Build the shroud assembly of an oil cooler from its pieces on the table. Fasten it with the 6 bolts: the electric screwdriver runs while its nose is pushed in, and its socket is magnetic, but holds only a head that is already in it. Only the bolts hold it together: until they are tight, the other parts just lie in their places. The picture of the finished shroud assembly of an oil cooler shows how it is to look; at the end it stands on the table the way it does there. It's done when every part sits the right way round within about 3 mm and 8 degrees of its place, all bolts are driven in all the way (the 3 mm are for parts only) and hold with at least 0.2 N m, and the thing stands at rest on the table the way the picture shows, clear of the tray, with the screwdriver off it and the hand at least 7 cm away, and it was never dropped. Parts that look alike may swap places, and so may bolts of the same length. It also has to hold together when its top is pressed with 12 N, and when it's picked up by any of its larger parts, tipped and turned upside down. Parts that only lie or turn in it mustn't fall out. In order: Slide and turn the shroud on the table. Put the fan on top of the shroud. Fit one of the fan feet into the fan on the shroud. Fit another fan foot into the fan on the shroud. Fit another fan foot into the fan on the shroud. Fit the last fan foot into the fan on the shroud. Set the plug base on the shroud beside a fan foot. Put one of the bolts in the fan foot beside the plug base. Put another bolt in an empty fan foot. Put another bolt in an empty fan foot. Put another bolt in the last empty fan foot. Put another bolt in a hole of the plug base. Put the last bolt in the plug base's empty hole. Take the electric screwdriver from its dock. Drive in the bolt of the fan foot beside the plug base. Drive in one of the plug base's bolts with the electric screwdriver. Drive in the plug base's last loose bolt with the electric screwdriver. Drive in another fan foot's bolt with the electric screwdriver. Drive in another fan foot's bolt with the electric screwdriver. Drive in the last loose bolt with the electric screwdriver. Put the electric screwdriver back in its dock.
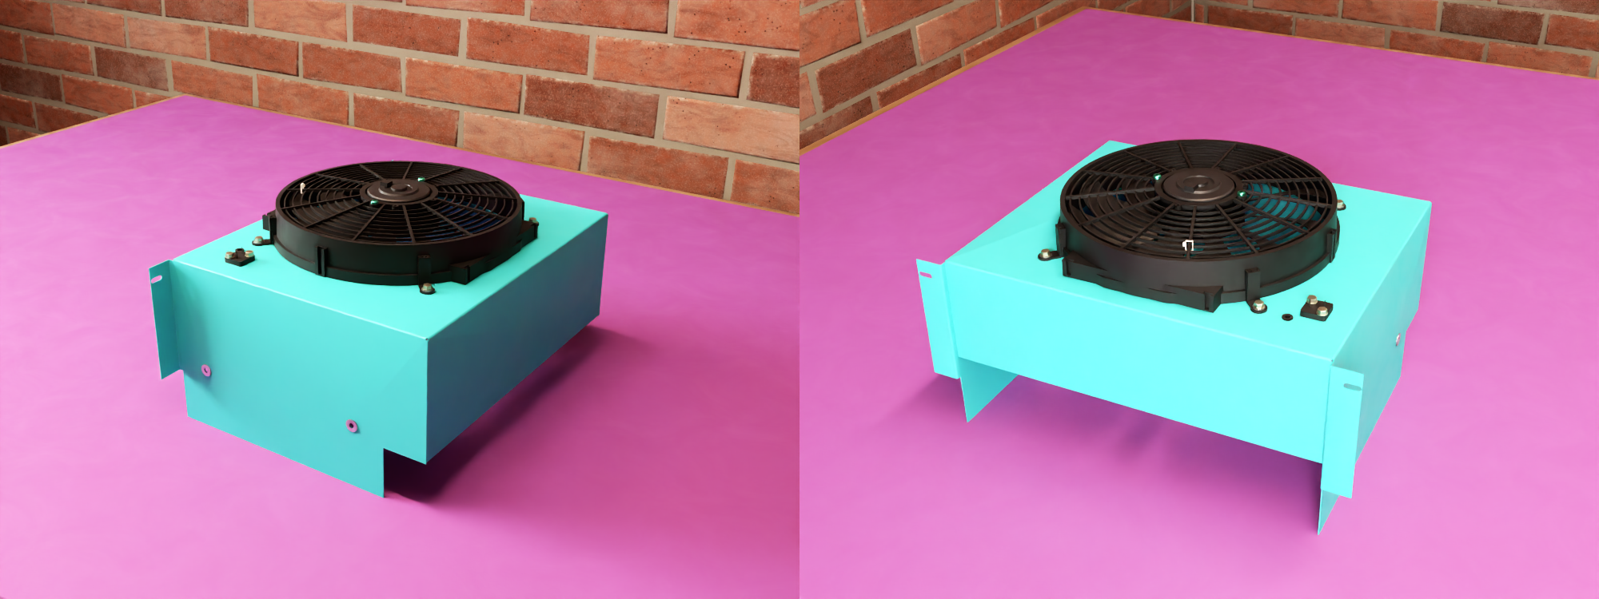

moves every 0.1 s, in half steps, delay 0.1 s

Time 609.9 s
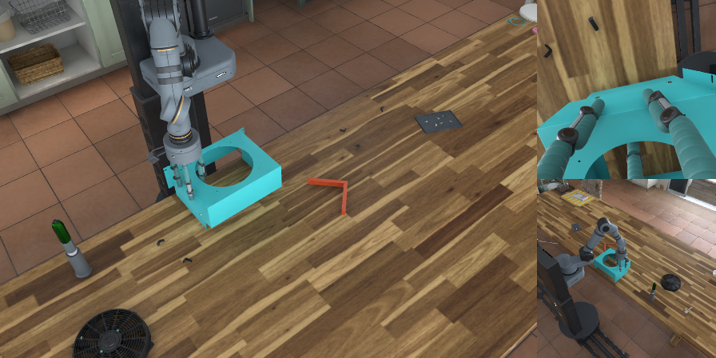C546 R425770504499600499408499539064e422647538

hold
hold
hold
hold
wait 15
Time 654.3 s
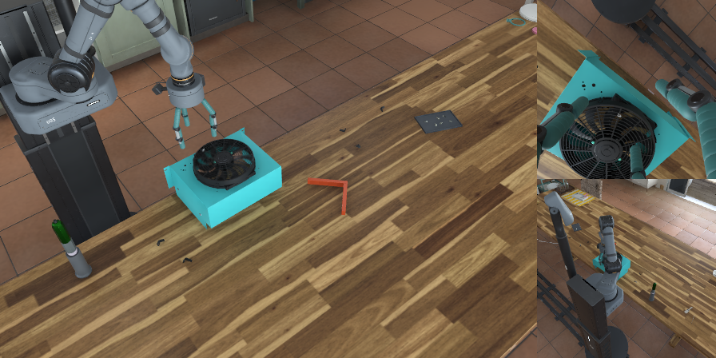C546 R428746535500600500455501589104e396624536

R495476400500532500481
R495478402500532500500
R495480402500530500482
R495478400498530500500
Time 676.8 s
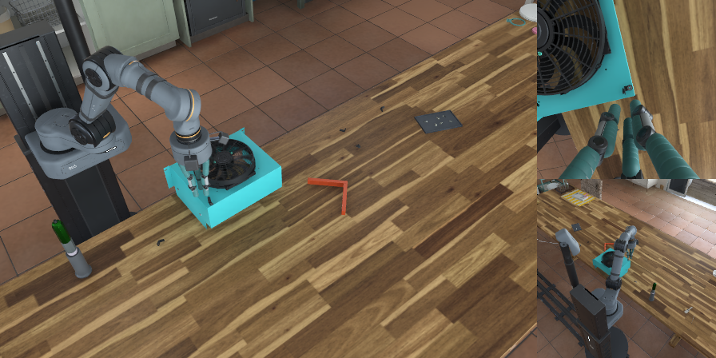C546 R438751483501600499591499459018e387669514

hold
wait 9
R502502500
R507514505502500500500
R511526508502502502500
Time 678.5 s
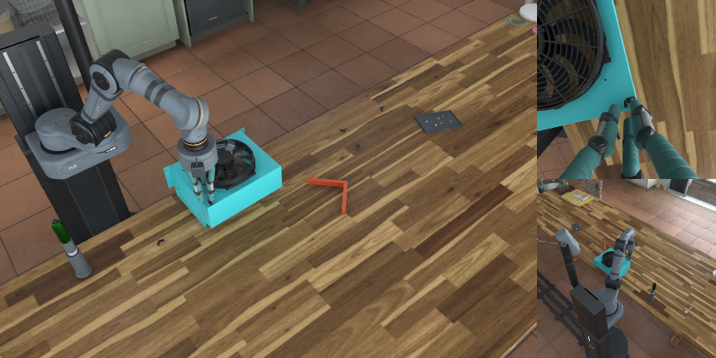C546 R440759485499600500591501458018e391672513

hold
hold
R500500500500502500482
hold
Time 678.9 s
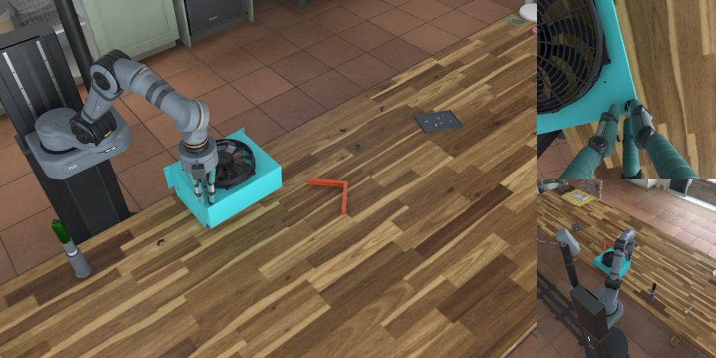C546 R441760485500600500591501458018e391672513

R500500500500500500500
hold
hold
hold
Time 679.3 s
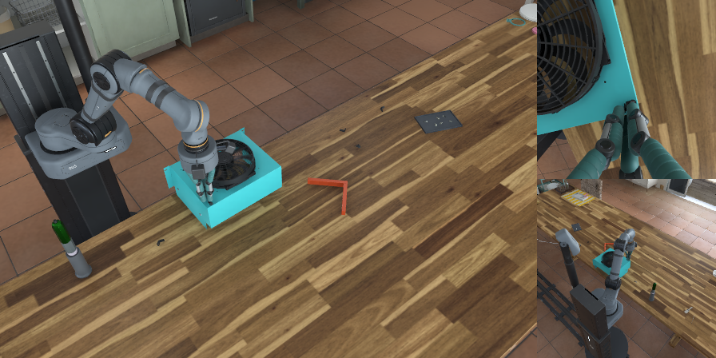C546 R441760485499600500591501458006e391672513

hold
hold
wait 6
R500498500
R498490500
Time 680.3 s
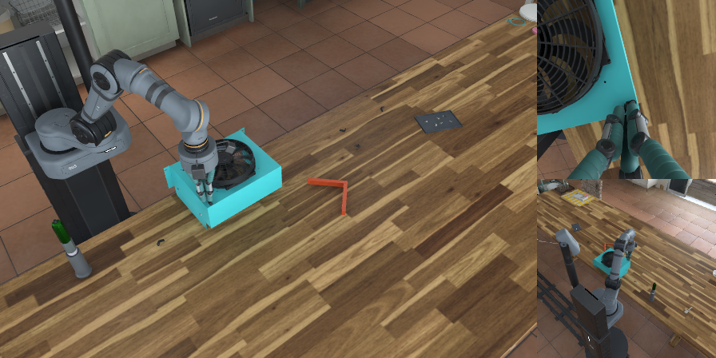C546 R441760485499600500591501458005e391672513

R498478500
R503470509500510500500
R509466518500522500500
R512472526500538500500
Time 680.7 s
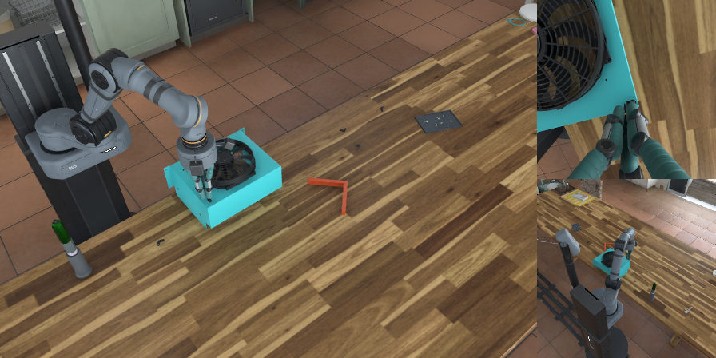C546 R441756486500600500589500455005e390671514

R512478528500554500500
R513484530500560502500
R513488532500558502500
R511494532500554500500
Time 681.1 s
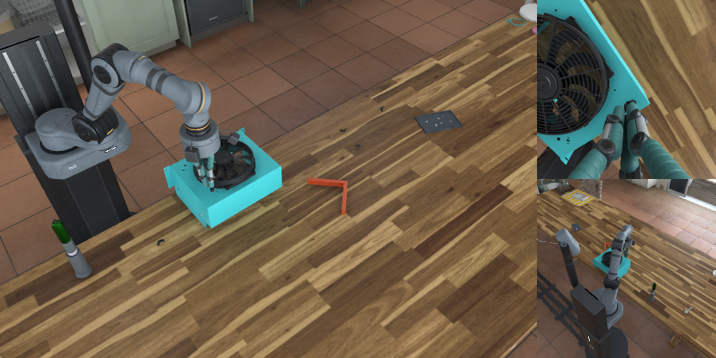C546 R443750492500600500567500426005e391670519

R510498528500548500500
R507510519500530500500
R504524513
R503524507
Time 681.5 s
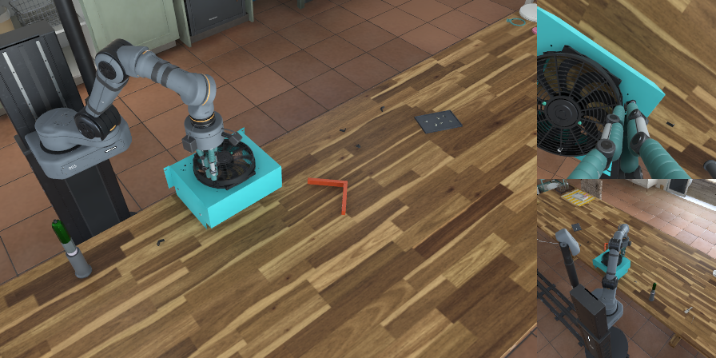C546 R445750498500600500538500408005e393670523

R502514502
hold
hold
R500500500
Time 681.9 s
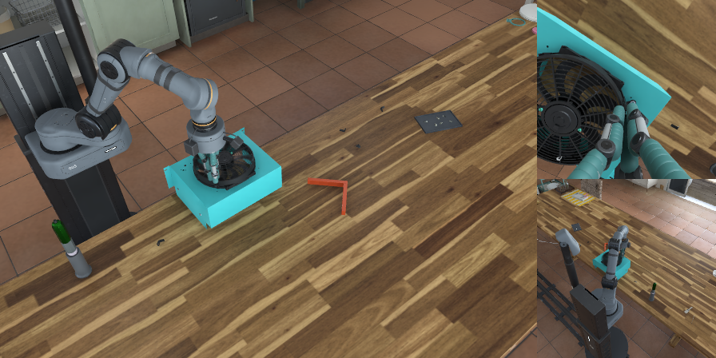C546 R446754498500600500538500408005e393671524

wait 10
R502502502
hold
R500502500
R500502500
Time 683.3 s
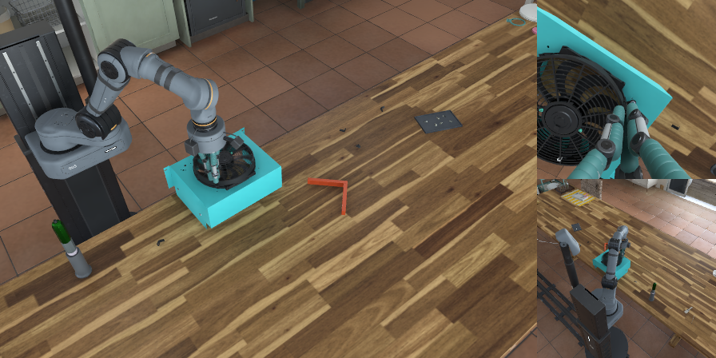C546 R446754499500600500538500408005e393671524

R500502500
hold
R502502500
hold
R500502500
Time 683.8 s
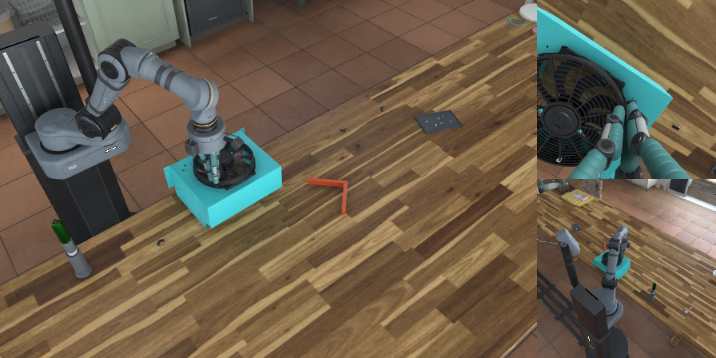C546 R446755499500600500538500408005e394671524

R498502500
R496502501
R498502502
hold
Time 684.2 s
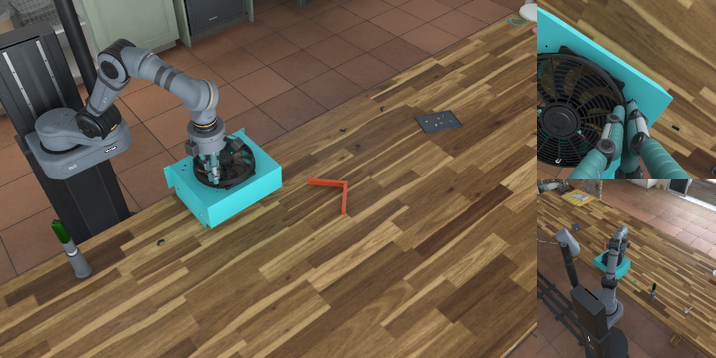C546 R446755499500600500538500408005e393671524

hold
R502504500
R504502501
hold
hold
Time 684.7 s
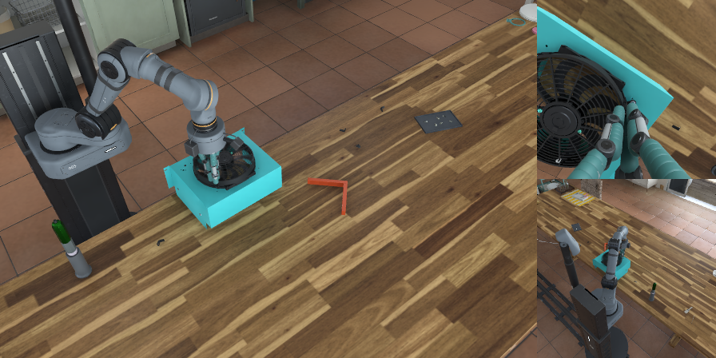C546 R446755499500600500538500408005e394671524

R498500500
R498500502
R498500502
R498502500
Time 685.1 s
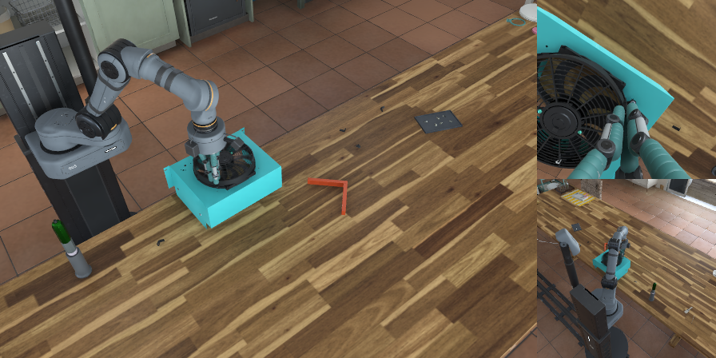C546 R446756499500600500538500408005e393671524

hold
R500502500
R500502498
hold
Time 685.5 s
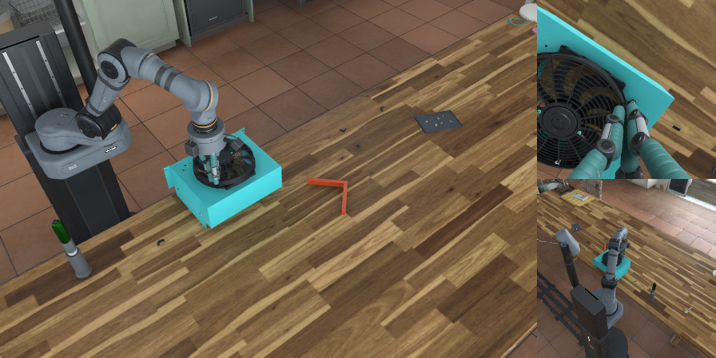C546 R446756499500600500538500408005e393671524

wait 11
R500502500
hold
R500502500
R500500500500502500514
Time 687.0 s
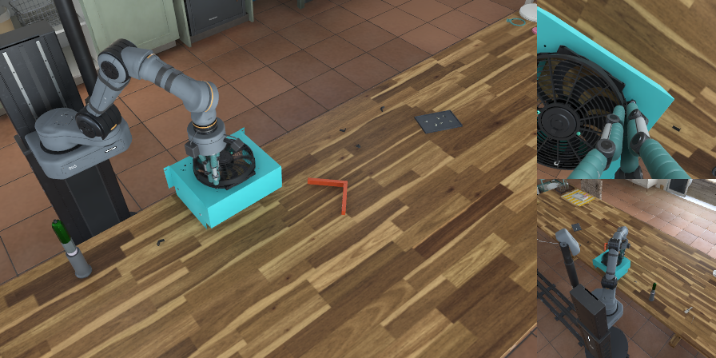C546 R446756499500600500538500408005e394671524

R500500500500502500507
hold
hold
hold
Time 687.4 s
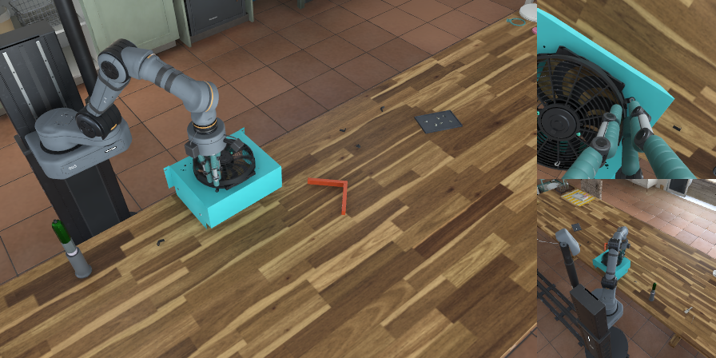C546 R446756499500600500537500407013e394671524

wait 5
R500498500
R500496500
R499494494
R496494487
R495496483
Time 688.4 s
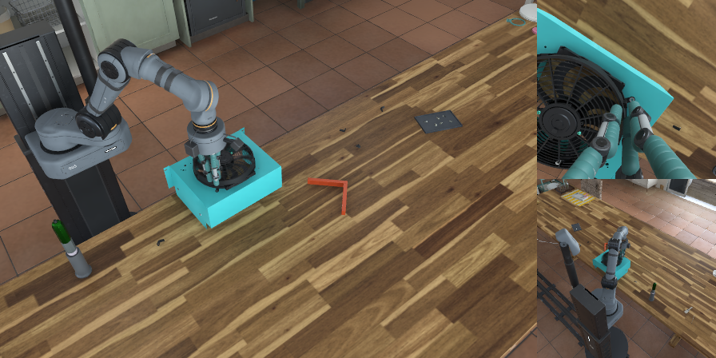C546 R446756498500600500537500407013e393671524

R495498481
R497500483
R498500490
R499500496
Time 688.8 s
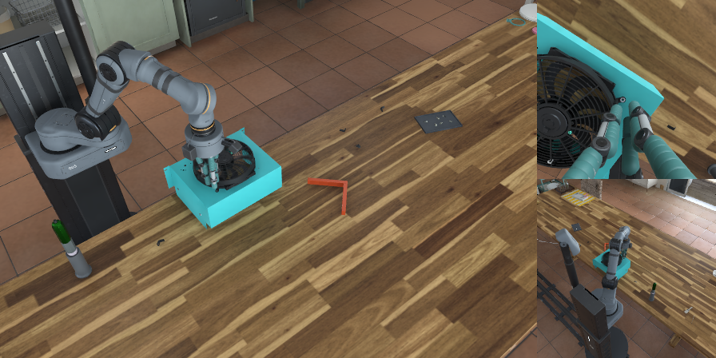C546 R445755495500600500537500407013e393671521

hold
hold
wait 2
R500504500
R500506500
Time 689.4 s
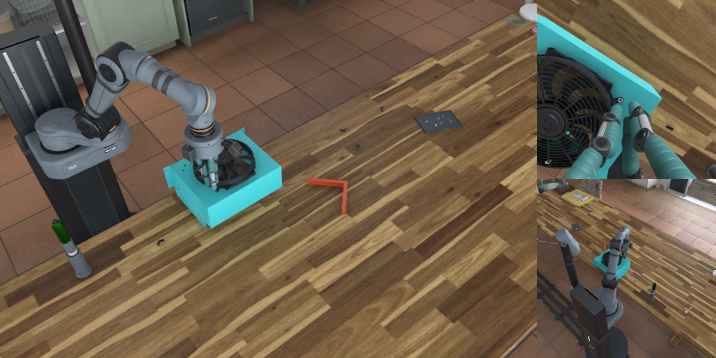C546 R445755494500600500537500407013e393671521

R500508500
R500508502
R500508502
R500508500
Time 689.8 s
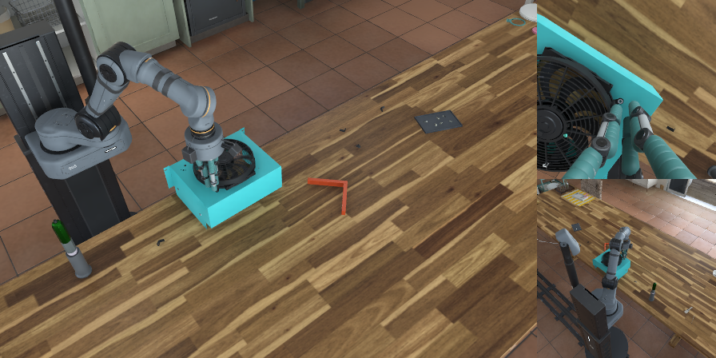C546 R445757494500600500537500407013e393671521

R500506500
R500504500
hold
hold
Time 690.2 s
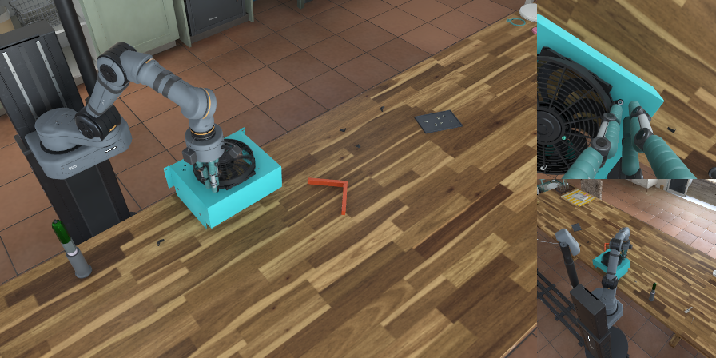C546 R445758494500600500537500407013e394671521

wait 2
R500502500
hold
R500504500
hold
R500504500
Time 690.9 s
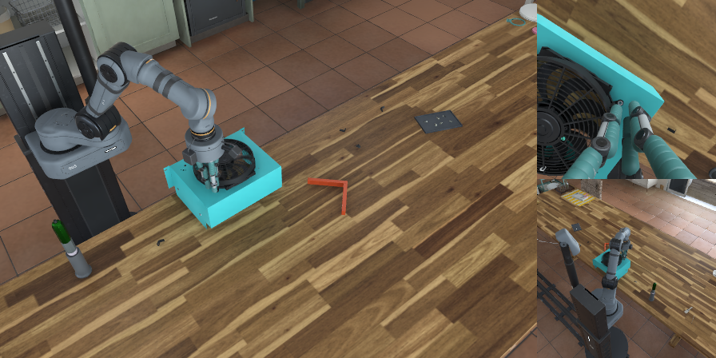C546 R445759494500600500537500407013e394671521

hold
hold
R500504500
hold
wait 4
